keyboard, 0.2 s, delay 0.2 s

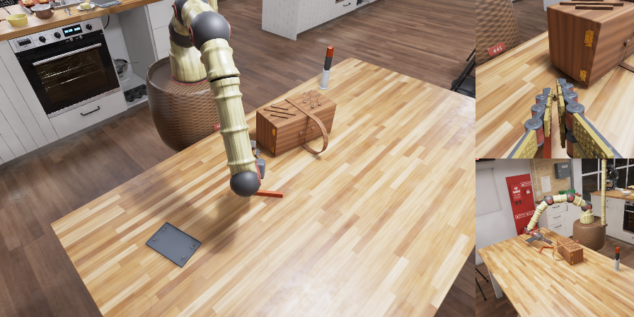R 42 736 828, 13 44 89, 99 -1 -14, 6. Base. Camera 1587, -2 67 74, 100 2 0

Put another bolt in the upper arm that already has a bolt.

> d10 r18 w15 k7 x6
